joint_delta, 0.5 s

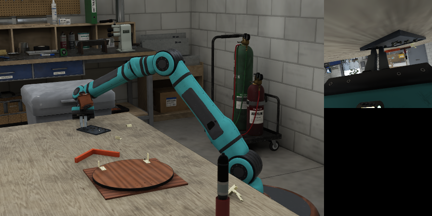R joints 52 35 81 44 103 -133, 654 -524 19, 22 82 -53, -96 26 0, 6. Camera 1220 1724 644, -39 -89 -23, -91 41 -2

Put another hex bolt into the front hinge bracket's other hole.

R493472509491495516498
